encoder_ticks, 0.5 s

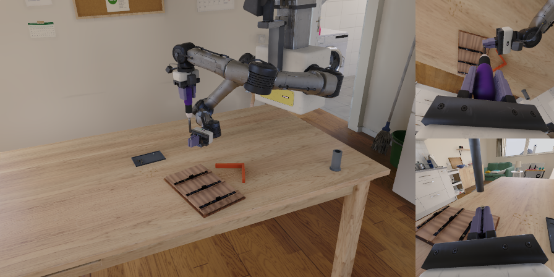R joints 30 38 -63 120 -41 -49 75, 518 -93 136, 94 33 3, 33 -94 10, 2. L joints 103 1 -83 73 100 -100 -14, 520 -92 353, 1 -1 -100, -100 -2 -1, 34. Torso joints 434. Base. Camera 1193 999 763, -52 -74 -43, -81 59 -4
2393,2478,1334,3417,1582,1496,2900,2,3219,2057,1109,2884,3190,905,1884,34,434,0,0,2048

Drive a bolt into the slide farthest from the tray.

2381,2474,1351,3420,1609,1508,2937,0,3220,2056,1109,2881,3191,903,1883,1,434,0,0,2048
